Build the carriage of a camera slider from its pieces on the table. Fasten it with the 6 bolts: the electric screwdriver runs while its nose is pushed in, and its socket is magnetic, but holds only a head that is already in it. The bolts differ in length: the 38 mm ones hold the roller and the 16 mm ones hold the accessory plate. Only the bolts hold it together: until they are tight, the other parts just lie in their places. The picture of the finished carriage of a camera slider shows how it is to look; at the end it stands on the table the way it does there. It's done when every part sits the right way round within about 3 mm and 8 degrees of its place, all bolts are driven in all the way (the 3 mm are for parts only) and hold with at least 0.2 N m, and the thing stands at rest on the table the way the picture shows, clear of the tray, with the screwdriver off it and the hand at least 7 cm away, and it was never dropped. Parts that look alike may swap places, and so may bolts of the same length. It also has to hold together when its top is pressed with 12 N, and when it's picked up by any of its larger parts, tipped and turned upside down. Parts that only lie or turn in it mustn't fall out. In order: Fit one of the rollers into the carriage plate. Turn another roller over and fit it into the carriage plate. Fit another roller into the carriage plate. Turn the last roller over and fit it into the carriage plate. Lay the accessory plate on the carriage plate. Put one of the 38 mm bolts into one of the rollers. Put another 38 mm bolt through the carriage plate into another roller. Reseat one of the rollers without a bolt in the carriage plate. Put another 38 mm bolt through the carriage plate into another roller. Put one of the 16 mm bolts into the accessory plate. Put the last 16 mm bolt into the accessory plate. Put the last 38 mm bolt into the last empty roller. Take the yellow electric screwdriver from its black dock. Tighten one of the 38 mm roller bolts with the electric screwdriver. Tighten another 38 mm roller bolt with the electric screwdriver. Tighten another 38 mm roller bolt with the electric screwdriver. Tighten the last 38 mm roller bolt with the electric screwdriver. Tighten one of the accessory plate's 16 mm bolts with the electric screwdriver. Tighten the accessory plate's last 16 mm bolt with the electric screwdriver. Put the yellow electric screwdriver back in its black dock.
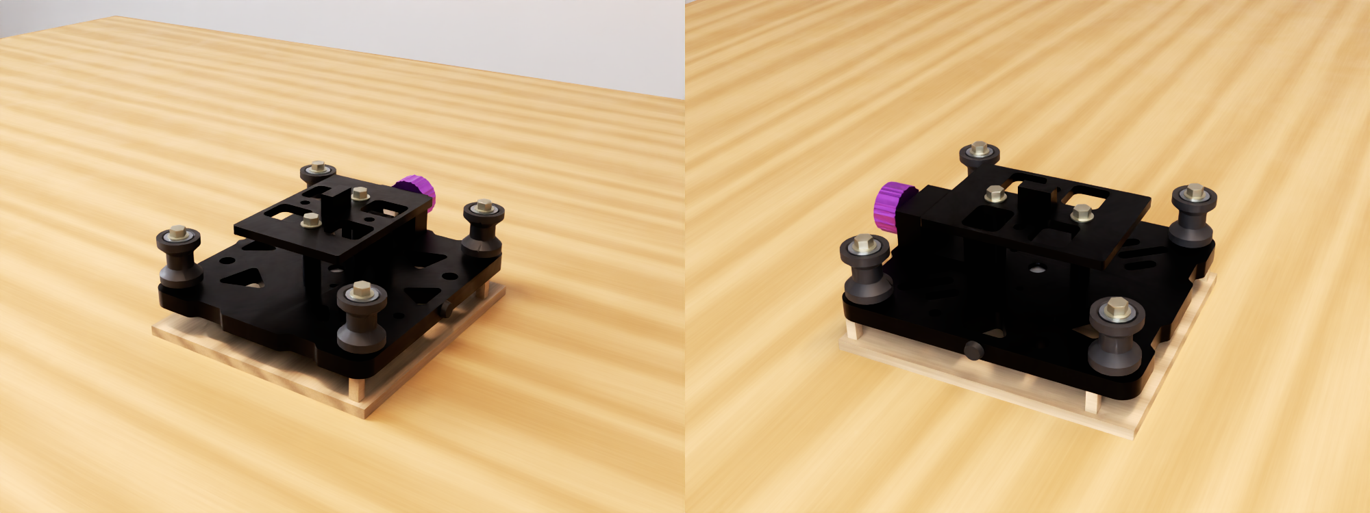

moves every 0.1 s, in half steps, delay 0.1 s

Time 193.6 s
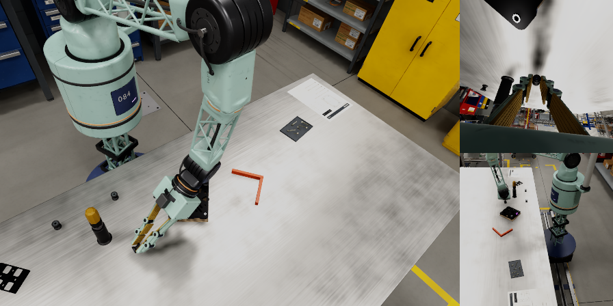C550 R451742350446569452566499425023e506565379

R500510500
R498510501
R498508501
R500508500
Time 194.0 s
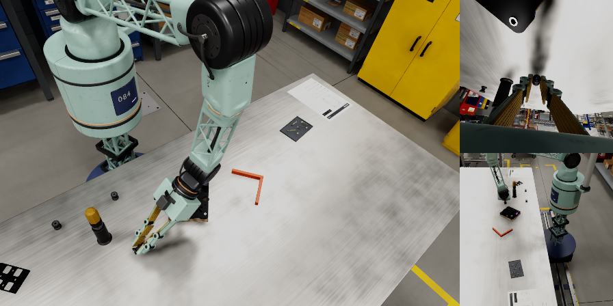C550 R451744349446569452566499425023e506568378

R500508500
R500508500
R500510500
R500500500
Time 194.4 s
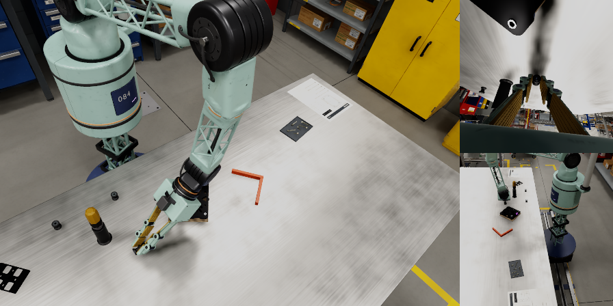C550 R451745349446568451566499425023e507569378

hold
hold
hold
hold
hold
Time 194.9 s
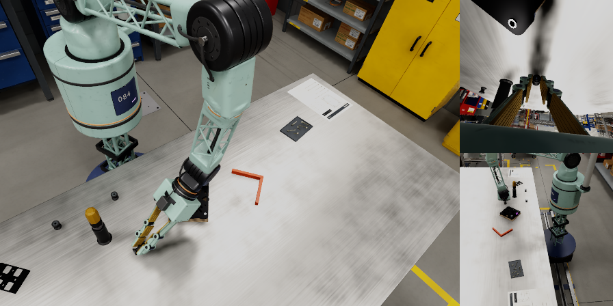C550 R451745349446569452566499425023e507569378

hold
hold
hold
R500500500500500500517
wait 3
